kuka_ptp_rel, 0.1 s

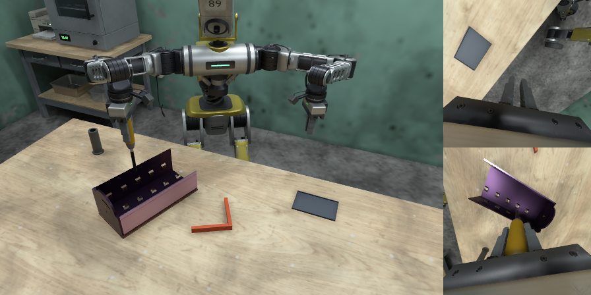R joints 103 51 -82 78 -86 109 -52, 495 -331 284, 0 0 -100, 99 -17 0, 31. L joints 88 65 -75 112 -86 102 -47, 401 292 200, 0 0 -100, -100 7 0, 13. Torso joints 354. Base. Camera 1357 -155 824, -81 11 -58, 13 99 1

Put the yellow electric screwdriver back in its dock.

R: PTP_REL {A1 2.91, A2 -0.26, A3 -2.29, A4 0.91, A5 2.28, A6 0.04, A7 1.39}
R: GRIP(0.0)
L: PTP_REL {A1 0.00, A2 0.01, A3 0.01, A4 0.05, A5 0.00, A6 0.00, A7 0.04}
